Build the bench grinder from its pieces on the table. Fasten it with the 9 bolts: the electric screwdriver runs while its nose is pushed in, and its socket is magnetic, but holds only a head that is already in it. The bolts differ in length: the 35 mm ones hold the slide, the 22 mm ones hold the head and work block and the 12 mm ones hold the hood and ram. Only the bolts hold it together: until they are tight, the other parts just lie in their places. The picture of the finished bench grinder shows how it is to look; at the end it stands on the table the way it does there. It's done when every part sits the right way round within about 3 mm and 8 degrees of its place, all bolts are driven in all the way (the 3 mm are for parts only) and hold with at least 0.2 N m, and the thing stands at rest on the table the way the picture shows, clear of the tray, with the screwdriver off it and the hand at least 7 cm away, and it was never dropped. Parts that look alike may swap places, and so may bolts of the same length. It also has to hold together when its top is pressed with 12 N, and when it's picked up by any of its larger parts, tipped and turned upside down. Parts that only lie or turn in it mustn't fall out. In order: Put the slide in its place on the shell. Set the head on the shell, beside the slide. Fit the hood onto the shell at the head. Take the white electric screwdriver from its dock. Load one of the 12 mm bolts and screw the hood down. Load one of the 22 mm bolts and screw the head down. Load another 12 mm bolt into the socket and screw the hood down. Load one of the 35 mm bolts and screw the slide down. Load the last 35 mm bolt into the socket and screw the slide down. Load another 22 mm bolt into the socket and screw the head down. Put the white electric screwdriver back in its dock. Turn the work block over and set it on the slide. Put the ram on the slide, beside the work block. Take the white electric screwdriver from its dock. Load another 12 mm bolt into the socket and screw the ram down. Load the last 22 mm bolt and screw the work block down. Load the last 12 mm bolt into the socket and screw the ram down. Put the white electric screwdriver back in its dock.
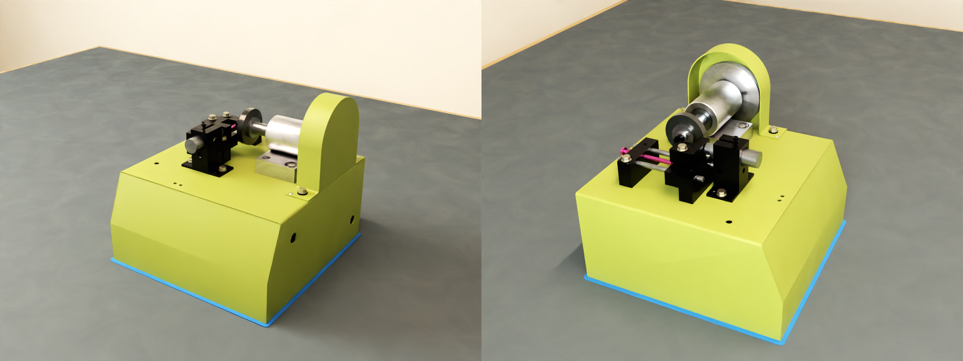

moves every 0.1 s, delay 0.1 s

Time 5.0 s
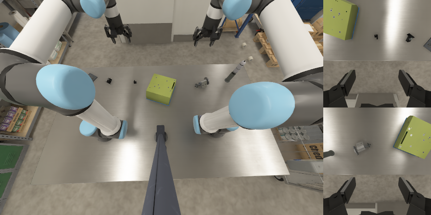C567 R562615404500600500400500497085 L436620419500600500400500497085

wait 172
L497501498
L490502492
L480504485
L469507478
L462509473
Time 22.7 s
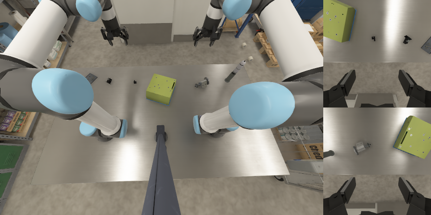C567 R562615404500600500400500497085 L429622414500600500400500497085

L459509470
L458509469
L458509469
L457509468
L458509469
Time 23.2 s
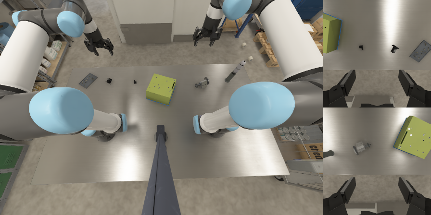C567 R562615404500600500400500497085 L406627398501600500400501497085

L459508470
L458508469
L457509468
L457510469
L457510469
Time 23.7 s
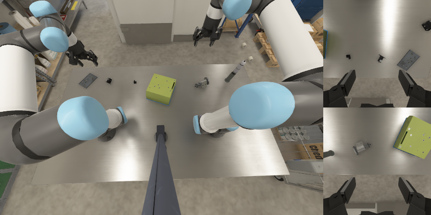C567 R562615404500600500400500497085 L383633381501600501400501497085

L457510469
L457509468
L457509468
L456509468
L457510470
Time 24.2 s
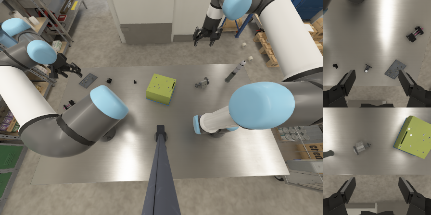C567 R562615404500600500400500497085 L359638364501600501400501497085

L458509471
L458509470
L463508473
L469507478
L474505482
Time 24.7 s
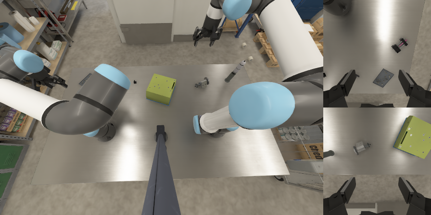C567 R562615404500600500400500497085 L338643348501600501400501497085

L480504487
L487503491
L494501496
hold
hold
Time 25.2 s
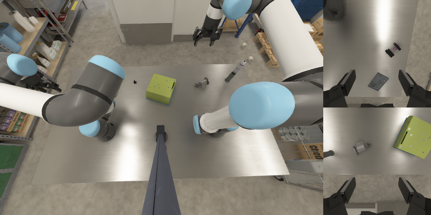C567 R562615404500600500400500497085 L330645343500600500400500497085

hold
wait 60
L499501500500501500480
L496508501500504500500
L493518503500509500500
L488529505500515500500
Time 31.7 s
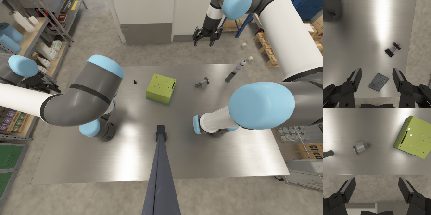C567 R562615404500600500400500497085 L329647343500600500400500502066

L484536507500520500500
L482542508501522500500
L481544508501524501500
L481545508501524501500
L482546508501523501500
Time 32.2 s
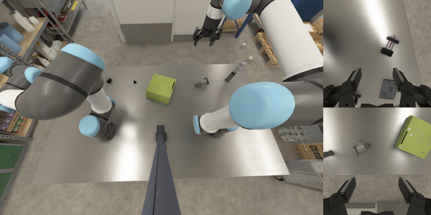C567 R562615404500600500400500497085 L320668347501600500409501541065

L484543508501520502500
L486541507501518502500
L490535505501513501500
L493530503501508501500
L496522501500504501500
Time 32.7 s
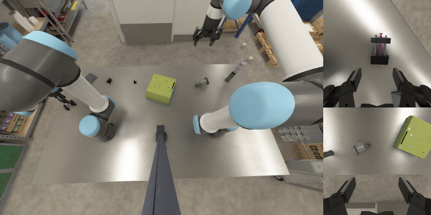C567 R562615404500600500400500497085 L312690351501600501426500567065

L499517500500502501500
L500509501
hold
L500500500
hold
hold
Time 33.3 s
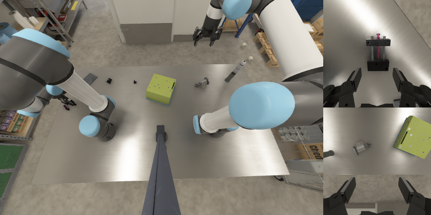C567 R562615404500600500400500497085 L312696351500600501428499569065

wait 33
L500502500
L498506500
L498510500
L498513500
L499513500
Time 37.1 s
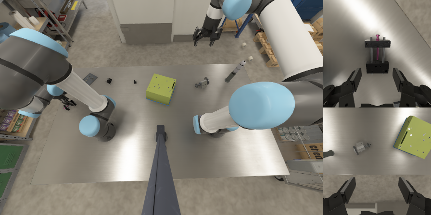C567 R562615404500600500400500497085 L311699351500600501428500569065

L500511500
L500508500500500500500
hold
L500501500
hold
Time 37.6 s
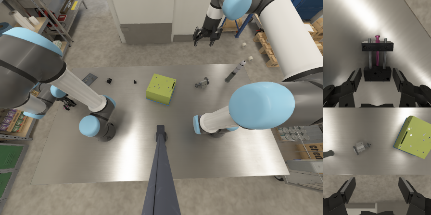C567 R562615404500600500400500497085 L311704351501600500428500569065

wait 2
L500500500500500500460
L500500500500500500460
L500500500500500500460
L500501500499500500490
L500500500499500500490
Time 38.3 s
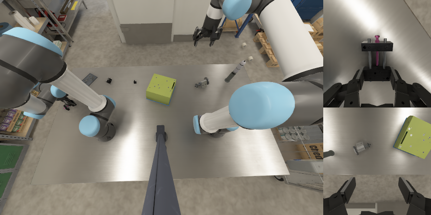C567 R562615404500600500400500497085 L311704351500600501428500569050

L500500500500500500490
hold
hold
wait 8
L501493500
L503483500500501500500
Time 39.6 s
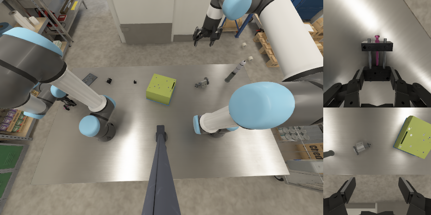C567 R562615404500600500400500497085 L311704351500600500428500569050

L513475503500506500500
L527475506500512500500
L536480507499516500500
L540487508499518500500
L540491508500518500500
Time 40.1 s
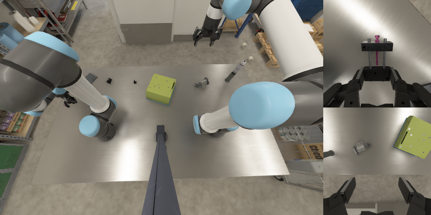C567 R562615404500600500400500497085 L322693353500600500440500580050

L541492508500518499500
L541492509500518499500
L542492509500519500500
L542492509500519500500
L542492508500518500500
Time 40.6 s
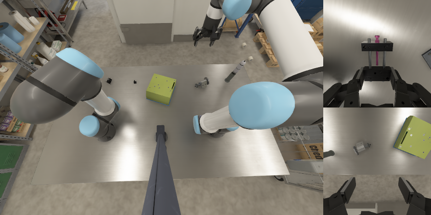C567 R562615404500600500400500497085 L344689358500600500471500596050

L542492508500518499500
L542492508500518499500
L542492509500519500500
L542492509500519500500
L542492509500518499500
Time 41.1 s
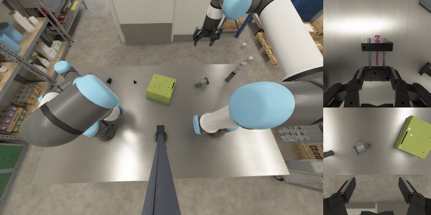C567 R562615404500600500400500497085 L370685362499600500509500600050

L541492508501518499500
L542492508501518499500
L542492508500518499500
L541492508500519499500
L541492509500518500500
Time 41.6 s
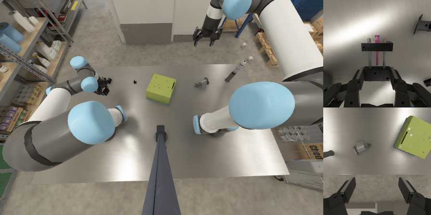C567 R562615404500600500400500497085 L391681366500600500539500592050

L541492509500518500500
L541492509501518499500
L542492510501519499500
L542492510500518499500
L542492509500518499500
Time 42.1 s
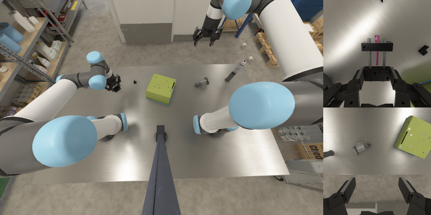C567 R562615404500600500400500497085 L413678371499600500568500573050

L542492509501518499500
L542492509501518499500
L542492509500519499500
L542492509500519500500
L541491509500518500500
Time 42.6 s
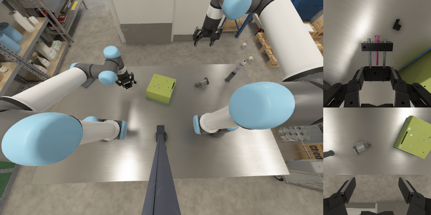C567 R562615404500600500400500497085 L439673376500600500591500542050

L542491509501518499500
L542492509501518499500
L542493509500518499500
L542493509500518499500
L542493509500518499500
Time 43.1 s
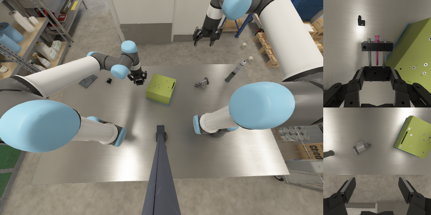C567 R562615404500600500400500497085 L462669380500600500600500509050

L541492509501518499500
L539493509501517499500
L537496507500516499500
L532502506500514499500
L526508505501511499500
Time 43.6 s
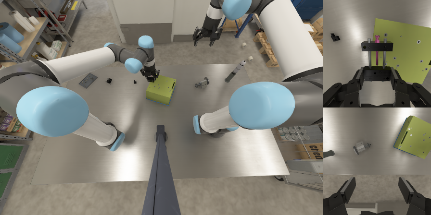C567 R562615404500600500400500497085 L481666384500600500598500479050

L516512504501507499500
L507513502
L501510501
L500504500500500500500
hold
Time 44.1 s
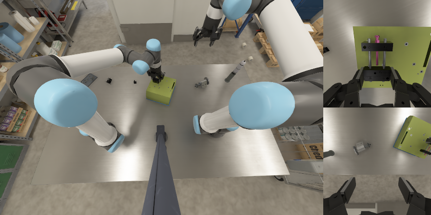C567 R562615404500600500400500497085 L489672385501600500595500468050

hold
L500498501501500500500
hold
L500499500
hold
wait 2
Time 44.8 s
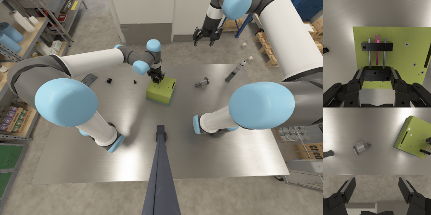C567 R562615404500600500400500497085 L489673385500600501595500468050

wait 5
L500501500
L499503501
L499503501
L499503501
L499503501
L499504501500500501500
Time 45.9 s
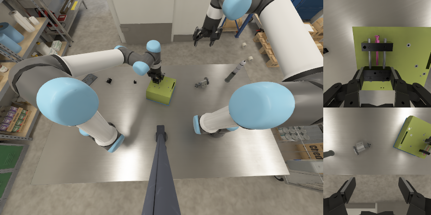C567 R562615404500600500400500497085 L489675386500600500595500468050

L500503500
L500503500
L500503500
L500503500
L500502500
